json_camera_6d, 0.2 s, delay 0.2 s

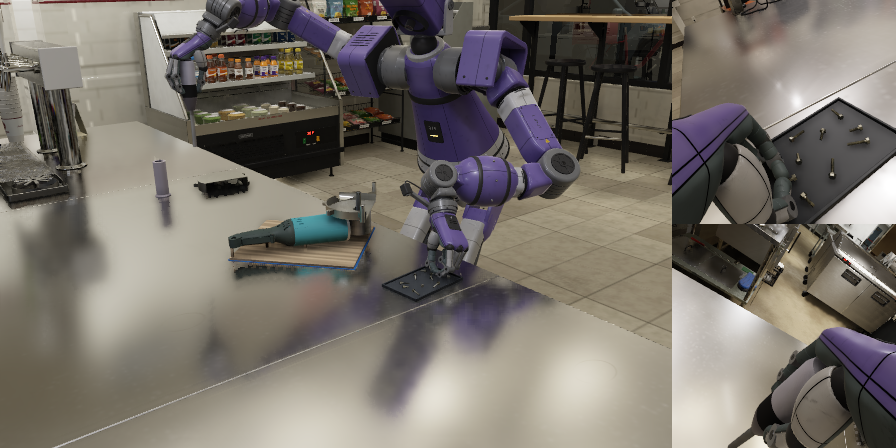R -371 -343 1572, -1 95 32, -89 14 -43, 29, tips 15 24 124, 25 68 126, 6 69 124, -10 44 56. L 214 113 1341, -26 94 21, -45 -31 84, 0, tips 18 -39 106, 19 -52 108, 6 -45 63, -10 -43 56. Base. Camera 572, -2 -94 -34
{"right": {"position": [-0.371, -0.343, 1.572], "rotation": [0.449, 0.287, -0.847, -0.894, 0.138, -0.427], "gripper": 0.029, "thumb": [0.015, 0.024, 0.124], "index": [0.025, 0.068, 0.126], "middle": [0.006, 0.069, 0.124], "ring": [-0.010, 0.044, 0.056]}, "left": {"position": [0.214, 0.113, 1.341], "rotation": [-0.858, -0.121, -0.499, -0.446, -0.309, 0.840], "gripper": 0.000, "thumb": [0.018, -0.039, 0.106], "index": [0.019, -0.052, 0.108], "middle": [0.006, -0.045, 0.063], "ring": [-0.010, -0.043, 0.056]}, "base": [0.000, 0.000, 0.000]}

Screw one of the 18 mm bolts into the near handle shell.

{"right": {"position": [-0.381, -0.369, 1.638], "rotation": [0.443, 0.290, -0.848, -0.897, 0.139, -0.420], "gripper": 0.015, "thumb": [0.017, 0.053, 0.114], "index": [0.022, 0.050, 0.120], "middle": [0.006, 0.057, 0.120], "ring": [-0.010, 0.044, 0.055]}, "left": {"position": [0.215, 0.114, 1.341], "rotation": [-0.857, -0.120, -0.500, -0.447, -0.309, 0.840], "gripper": 0.000, "thumb": [0.019, -0.051, 0.098], "index": [0.021, -0.041, 0.100], "middle": [0.006, -0.045, 0.063], "ring": [-0.010, -0.042, 0.057]}, "base": [0.000, 0.000, 0.000]}
